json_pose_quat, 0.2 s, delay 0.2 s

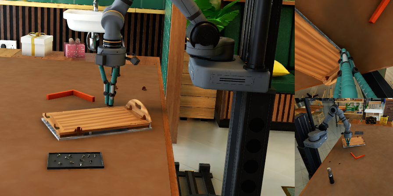R 452 176 42, 0 0 -100, 46 -89 0, 4. Base. Camera 328 1785 528, -1 -96 -28, -100 -1 6
{"arm": {"position": [0.452, 0.176, 0.042], "rotation": [0.001, -0.971, -0.238, 0.001], "gripper": 0.004}, "base": [0.000, 0.000, 0.000]}

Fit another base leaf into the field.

{"arm": {"position": [0.452, 0.175, 0.036], "rotation": [0.000, -0.971, -0.237, -0.001], "gripper": 0.001}}
